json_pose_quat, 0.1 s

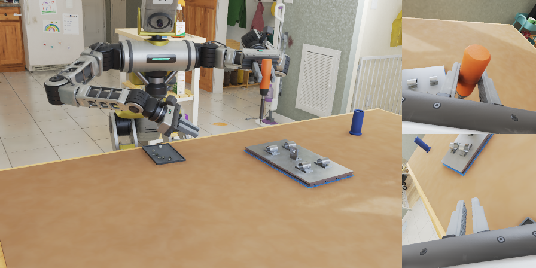R 509 5 835, 14 86 -49, 83 -37 -42, 11. L 611 187 1027, 90 -20 -40, -21 -98 0, 30. Base. Camera 1709 -435 1285, -88 34 -34, 34 94 4
{"right": {"position": [0.509, 0.005, 0.835], "rotation": [0.412, -0.776, -0.379, -0.291], "gripper": 0.011}, "left": {"position": [0.611, 0.187, 1.027], "rotation": [0.060, 0.832, -0.088, 0.545], "gripper": 0.030}, "base": [0.000, 0.000, 0.000]}

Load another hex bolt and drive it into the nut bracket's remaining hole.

{"right": {"position": [0.502, -0.014, 0.834], "rotation": [0.389, -0.842, -0.317, -0.201]}, "left": {"position": [0.636, 0.229, 1.017], "rotation": [0.069, 0.828, -0.108, 0.546], "gripper": 0.020}}
